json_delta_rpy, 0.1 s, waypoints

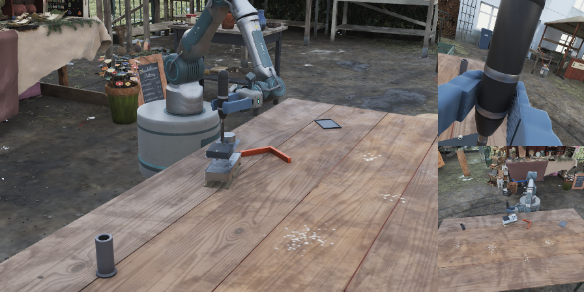R 412 -398 245, -30 -95 -3, -96 30 0, 30. Base. Camera 1213 -1797 703, -46 82 -34, 87 49 1

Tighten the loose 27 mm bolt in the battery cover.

{"arm": {"position": {"x": 0.2, "y": 0.2, "z": -0.6}, "rotation": {"roll": -0.4, "pitch": 0.1, "yaw": 0.2}, "grip": 0.00}, "base": {"forward": 0.1, "left": 0.6, "turn_left": 0.0}}
